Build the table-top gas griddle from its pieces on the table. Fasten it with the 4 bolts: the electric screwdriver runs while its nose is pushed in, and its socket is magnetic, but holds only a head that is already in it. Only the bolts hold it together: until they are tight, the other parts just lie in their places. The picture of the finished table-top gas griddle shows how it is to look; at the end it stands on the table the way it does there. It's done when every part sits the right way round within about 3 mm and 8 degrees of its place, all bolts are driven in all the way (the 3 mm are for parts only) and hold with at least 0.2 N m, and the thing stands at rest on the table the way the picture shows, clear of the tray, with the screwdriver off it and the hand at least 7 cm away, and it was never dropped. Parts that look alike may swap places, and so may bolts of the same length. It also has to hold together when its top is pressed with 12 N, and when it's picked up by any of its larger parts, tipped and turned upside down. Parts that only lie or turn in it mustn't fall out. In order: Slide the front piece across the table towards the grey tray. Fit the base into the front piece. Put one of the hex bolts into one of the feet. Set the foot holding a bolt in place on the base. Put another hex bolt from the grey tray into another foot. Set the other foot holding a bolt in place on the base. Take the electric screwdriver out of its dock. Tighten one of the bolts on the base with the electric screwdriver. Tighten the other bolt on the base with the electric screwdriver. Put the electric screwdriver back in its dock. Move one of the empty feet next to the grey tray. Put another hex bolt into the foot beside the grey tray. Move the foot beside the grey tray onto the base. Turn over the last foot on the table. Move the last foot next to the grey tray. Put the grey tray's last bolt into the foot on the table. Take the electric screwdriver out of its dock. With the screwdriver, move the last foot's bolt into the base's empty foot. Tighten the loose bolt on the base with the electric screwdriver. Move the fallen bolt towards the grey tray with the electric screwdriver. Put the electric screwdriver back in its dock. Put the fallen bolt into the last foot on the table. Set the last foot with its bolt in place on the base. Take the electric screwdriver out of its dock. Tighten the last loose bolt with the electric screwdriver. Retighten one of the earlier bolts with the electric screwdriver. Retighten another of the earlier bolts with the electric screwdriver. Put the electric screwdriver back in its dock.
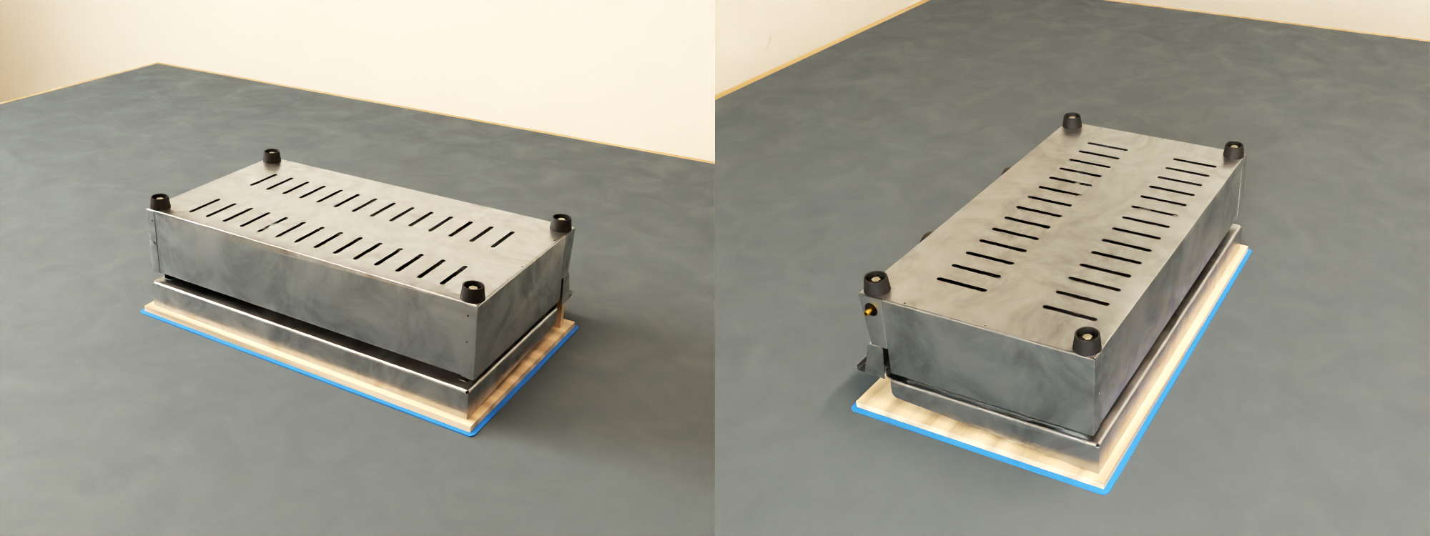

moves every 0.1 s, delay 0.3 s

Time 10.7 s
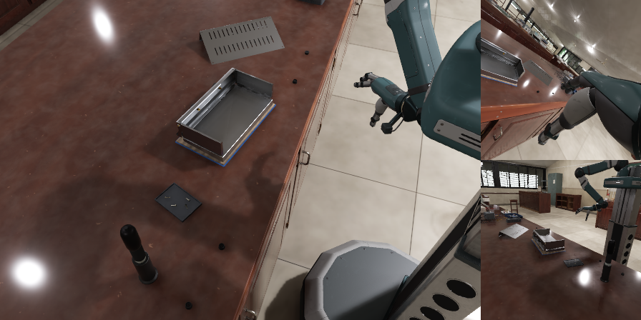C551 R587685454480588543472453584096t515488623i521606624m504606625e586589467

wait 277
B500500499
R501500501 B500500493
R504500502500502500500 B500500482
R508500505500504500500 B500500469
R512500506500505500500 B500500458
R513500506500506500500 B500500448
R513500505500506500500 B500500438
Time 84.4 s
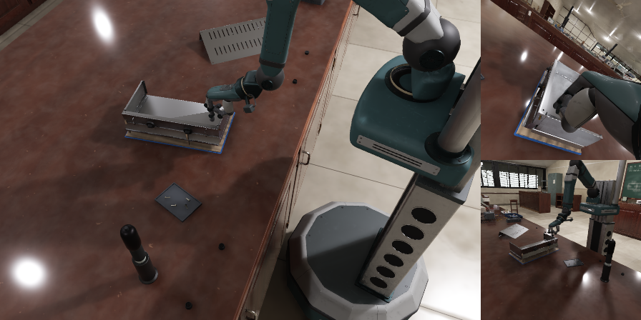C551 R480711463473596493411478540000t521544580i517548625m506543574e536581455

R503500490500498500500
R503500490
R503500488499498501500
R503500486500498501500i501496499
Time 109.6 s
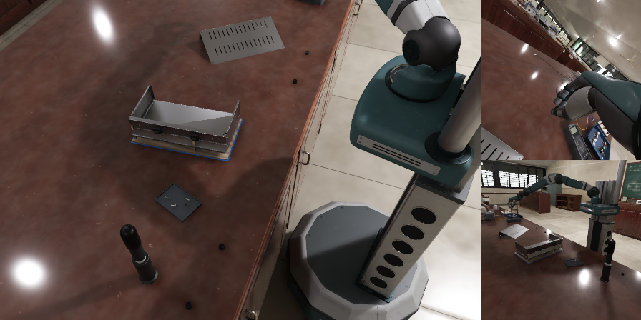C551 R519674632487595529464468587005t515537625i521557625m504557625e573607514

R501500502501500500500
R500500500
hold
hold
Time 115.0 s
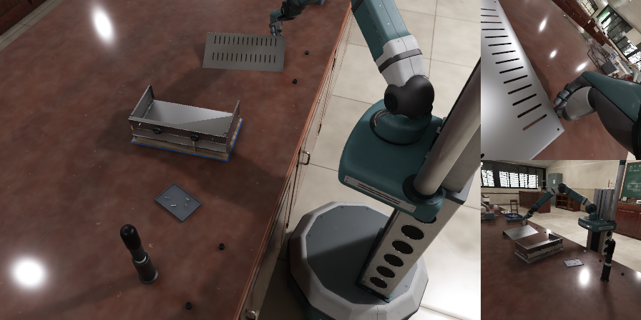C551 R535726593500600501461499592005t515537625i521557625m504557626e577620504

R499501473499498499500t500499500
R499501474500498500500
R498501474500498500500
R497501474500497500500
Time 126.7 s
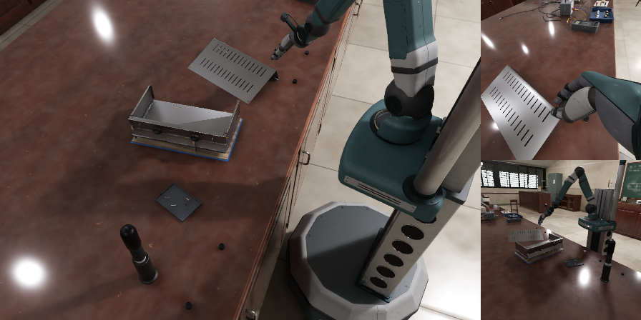C551 R530705537431573499535535587009t515535624i521559625m504559626e586587467

R503498494493515510500
R502498494493514510500
R502497493494514510500
R502497492493514511500t500499500
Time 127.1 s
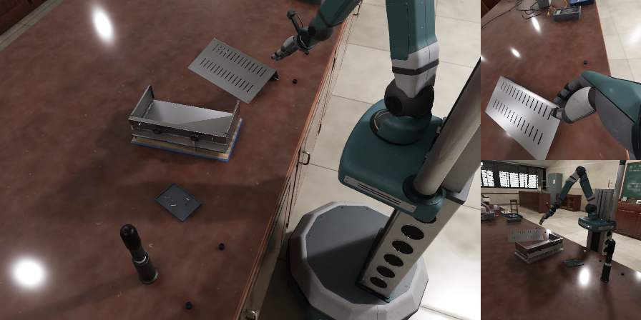C551 R531704534421561510548550573010t515534624i521559625m504560626e587586465

R502497492493514510500
R501498493493514510500
R501498493493514510500
R502498493493514511500i500501500m500501499
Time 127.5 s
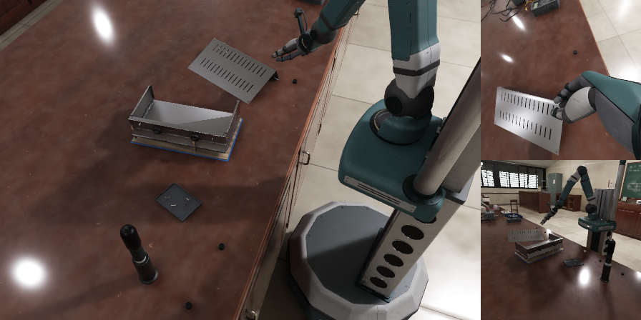C551 R532702532417552520552562559011t515534624i521560625m504560626e588585462

R502497493493514511500
R501497493492514510500t500499500m500501500
R501497493492514510500
R502498492492514510500i500501500
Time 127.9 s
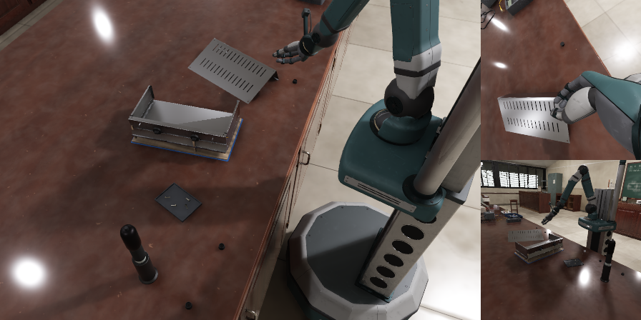C551 R532701529415540534551576539012t515533624i521560625m504560625e589584460

R502498492492514510500
R501497493493513510500
R501497494494511509500
R501497495495509507500
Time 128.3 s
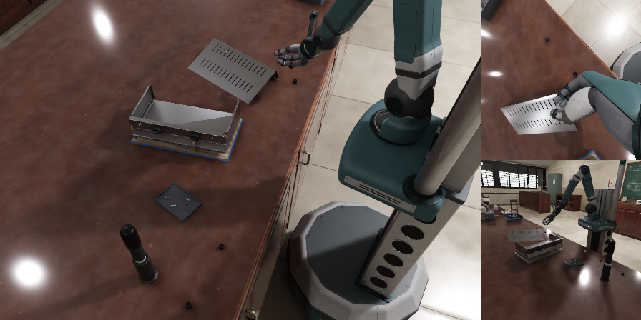C551 R533700527417533545546586522014t515533624i521561625m504561625e590583457

R500498497496506504500
hold
hold
hold
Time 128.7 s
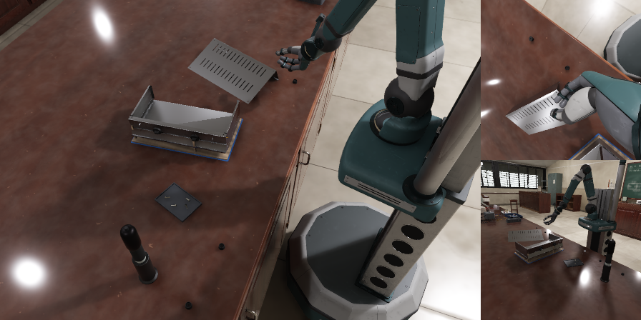C551 R534698525422528556538592507014t515533624i521561625m504561625e591583455

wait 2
R500504500e500505500
R500512500e500512500
R500520500e500521499
R500526500e501527499
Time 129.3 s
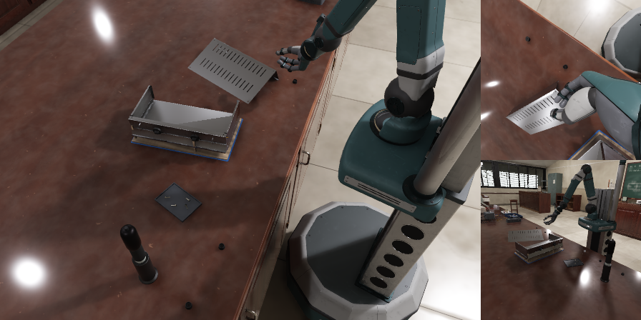C551 R534698525422528556538592507014t515533624i521561625m504561625e591583455

R500530500e501531499
R500531500e502533498
R500530500e504534495
R500526500e506532493
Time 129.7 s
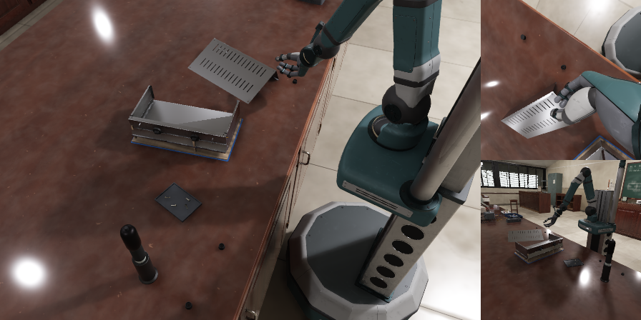C551 R534707525422528556538592506014t515533624i521561625m504561625e590592456

R500520500e507527491
R500512500e507519491
R500504500
hold
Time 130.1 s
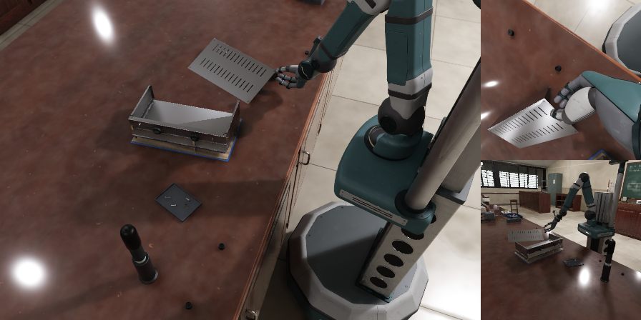C551 R534719525422529556538592506014t515533624i521561625m504561625e590603457

hold
hold
hold
hold
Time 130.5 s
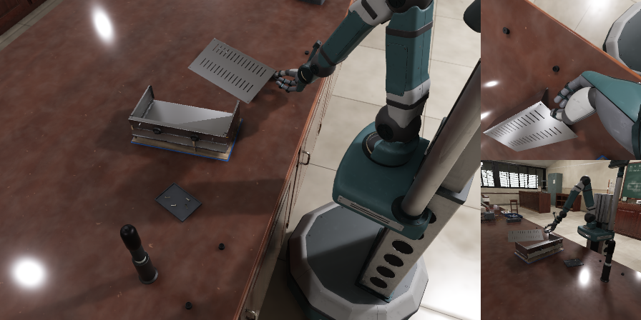C551 R534720525422528556538592507014t515533624i521561625m504561625e591605455

R500501500
R500506500
R501509500
R501507500
hold
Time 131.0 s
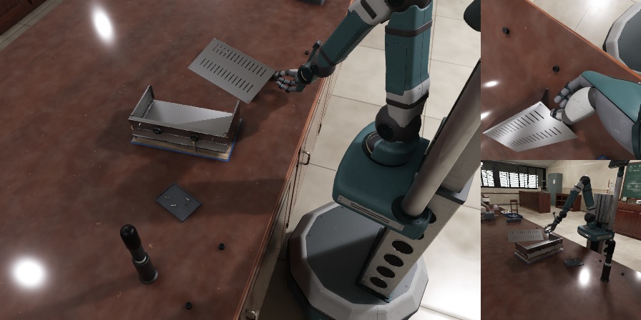C551 R534722525422528556538592507014t515533624i521561625m504561625e591605456

hold
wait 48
R497500502
R492500505500499499500
R488500508499499499500
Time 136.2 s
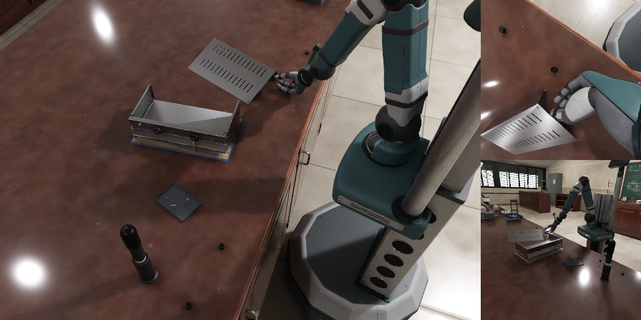C551 R534723525422528556538592507014t515533624i521561625m504561625e589606457

R488500508498499499500
R488500508498499499500
R488500508499499499500
R488501508499499499500
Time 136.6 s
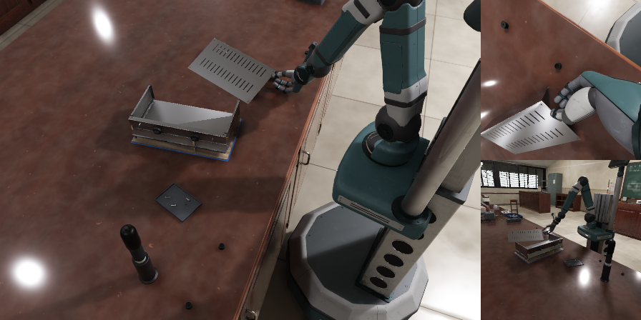C551 R529723528422530554539592505014t515533624i521561625m504561625e588607459

R488501508499499499500
R488500507498499498500
R489500507
R492500505499499499500
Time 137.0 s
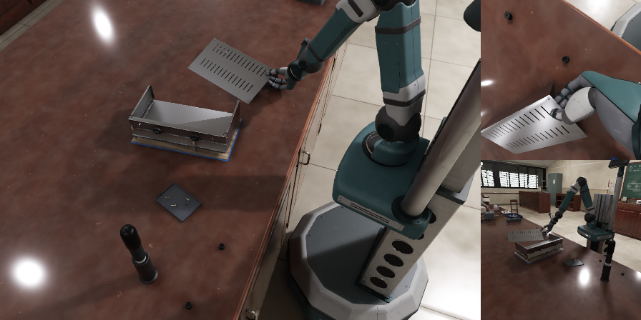C551 R524724531421533552541591504014t515533624i521561625m504561625e585608461

hold
R499500500
hold
hold
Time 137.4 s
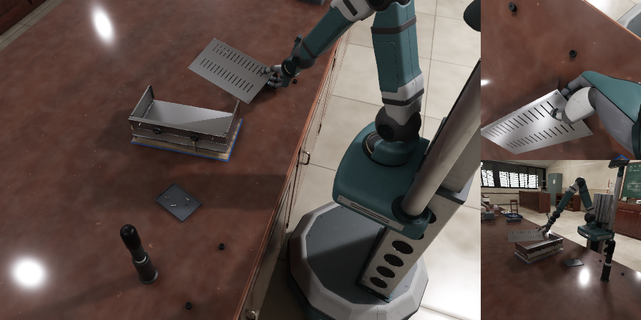C551 R522724533421535551542591504014t515533624i521561625m504561625e583609463

Rt500504500i500496500m500495500
hold
Rt500504500i500495500m500495500
Rt500504500i500495500m500495500
Rt500504500i500495500m500495500
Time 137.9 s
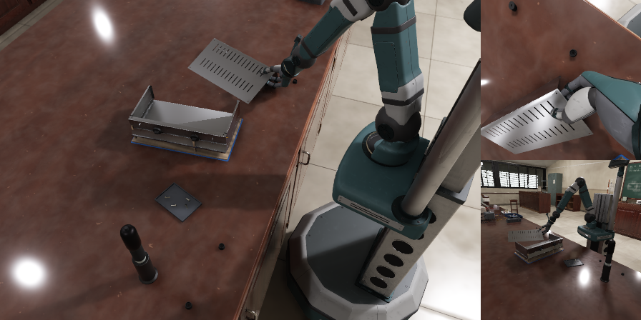C551 R522724533421534551542591504008t515535624i521559625m504557625e583609463

Rt500504500i500495500m500496500
Rt500504500i500496500m500499500
Rt501505498i500497498m500497498
Rt502512495i499493496m500495497
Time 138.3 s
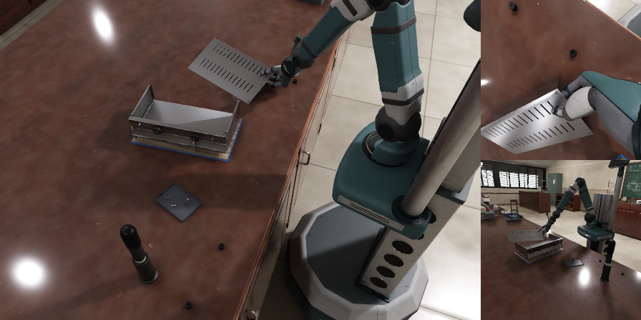C551 R522724533421534551542591504000t515539624i521553626m504553626e583609463

Rt502517493i499490495m501493496
Ri499491496
Rm501493497
hold
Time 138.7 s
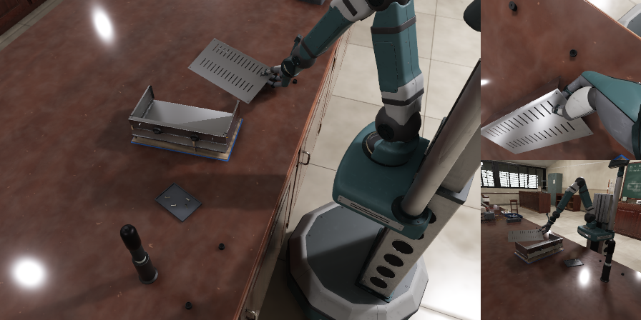C551 R522724533421534551542591504000t515541624i520551624m505552625e583609463

hold
Rm500493496
hold
R500498500
R498491501500501501500
R495481502499502502500
R492472502499503503500
R491468503499503504500
R489467505499504504500
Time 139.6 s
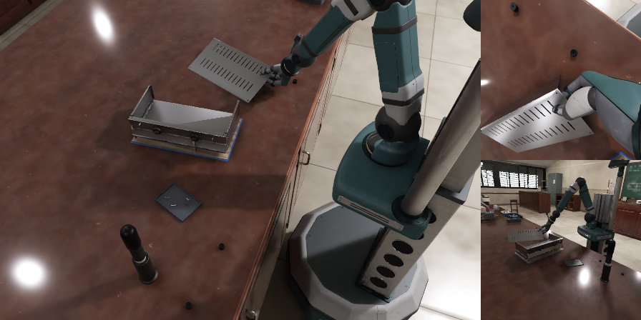C551 R521720533421534552541591503000t515541624i520551624m504552625e585608461

R488467508498504503500
R487468509498504503500
R487469510499504503500
R487470511499504504500
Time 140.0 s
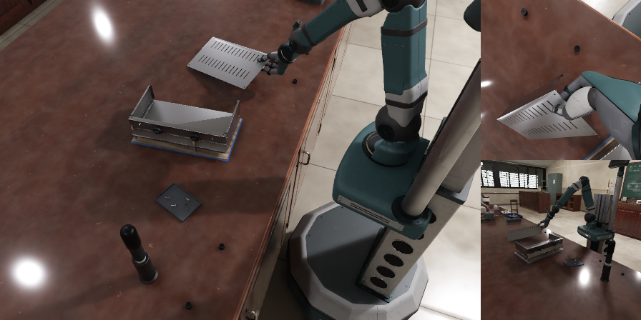C551 R517707535423531555537593499000t515541624i520551624m504552625e589606455

R486470512499504504500
R486471514499504504500m500494498
R487471514499504503500
R488468510499503503500
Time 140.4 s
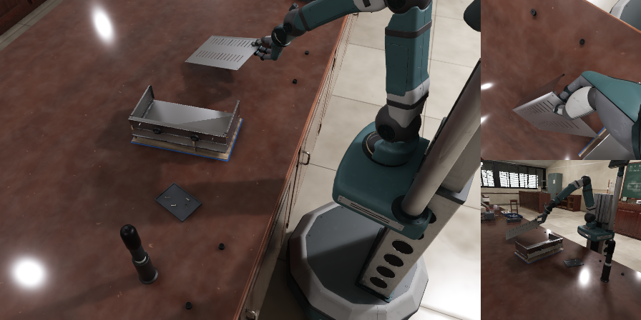C551 R511694540424529559532595495000t515541624i520551624m504551624e591605453

R488463504
R489456496500499502500
R488453489500497501500
R483456479500495501500m501496498
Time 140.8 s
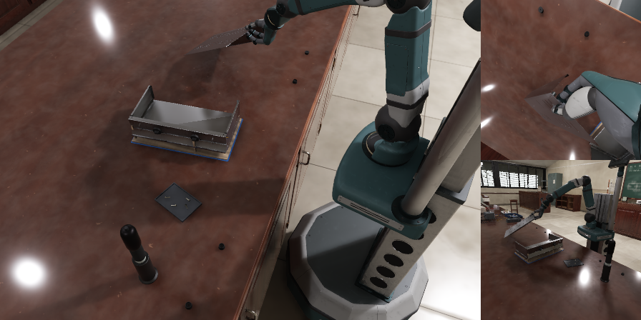C551 R505679544426527561528596492000t515541624i520552625m504551625e591605453

R478464471501493501500
R474471465501491501500t501516493
R473476462501490500500
R472480459500490500500
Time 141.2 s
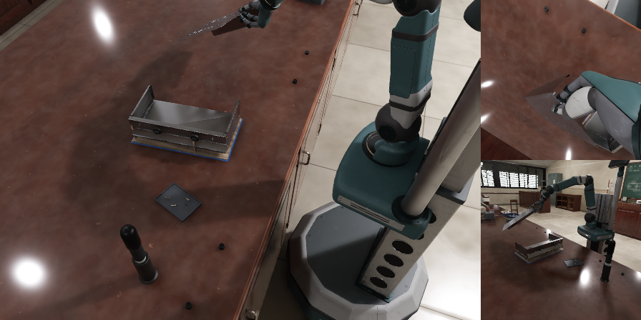C551 R499663536422527556528596493000t515541624i520552625m505551625e594603447

R473484457500490501500
R474487455500490501500m500495498
R475489454501489501500
R477493452501489501500
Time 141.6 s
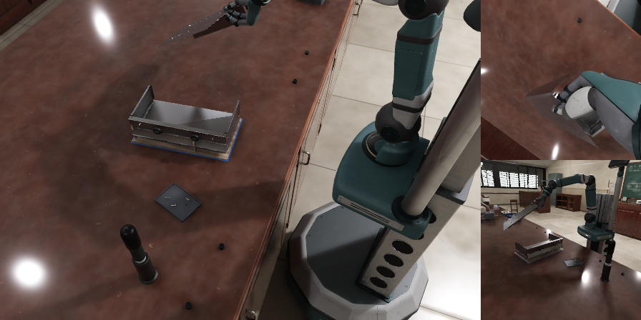C551 R488655520415527545529596497000t515541624i520552625m505551625e596603444

R478496451500489501500
R480497450500489500500
R481499452500489500500
R484504457500490501500
